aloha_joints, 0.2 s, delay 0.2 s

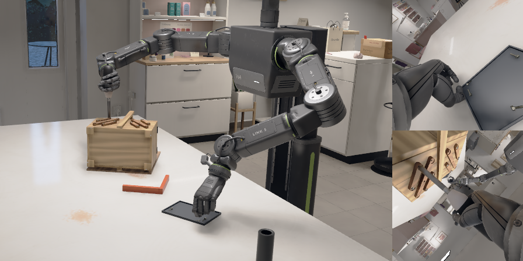R joints 87 64 -104 80 -5 57 -11, 586 -247 286, 78 60 -19, -62 76 -16, 0, tips 13 40 101, 17 47 104, 5 27 97, -11 39 103, -24 39 91. L joints 52 65 -89 101 23 -55 92, 492 354 25, 0 0 -100, -90 -44 0, 3, tips 14 -28 90, 15 -51 92, 6 -36 62, -9 -34 56, -18 -33 50. Torso joints 746. Base. Camera 1152 1483 622, -47 -84 -26, -88 48 4
[0.914, 1.127, -1.548, 1.771, 0.397, -0.968, 1.609, 0.04, 0.014, -0.028, 0.090, 0.015, -0.051, 0.092, 0.006, -0.036, 0.062, -0.009, -0.034, 0.056, -0.018, -0.033, 0.050, 1.523, 1.110, -1.817, 1.395, -0.088, 0.987, -0.200, 0.00, 0.013, 0.040, 0.101, 0.017, 0.047, 0.104, 0.005, 0.027, 0.097, -0.011, 0.039, 0.103, -0.024, 0.039, 0.091, 0.746, 0.000, 0.000, 0.000]

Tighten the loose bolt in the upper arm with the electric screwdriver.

[0.915, 1.126, -1.548, 1.770, 0.399, -0.969, 1.608, 0.04, 0.014, -0.029, 0.090, 0.015, -0.051, 0.092, 0.005, -0.037, 0.062, -0.009, -0.034, 0.056, -0.018, -0.033, 0.049, 1.510, 1.105, -1.814, 1.385, -0.082, 0.991, -0.214, 0.00, 0.013, 0.057, 0.094, 0.017, 0.032, 0.098, 0.005, 0.025, 0.095, -0.011, 0.039, 0.103, -0.023, 0.038, 0.090, 0.746, 0.000, 0.000, 0.000]
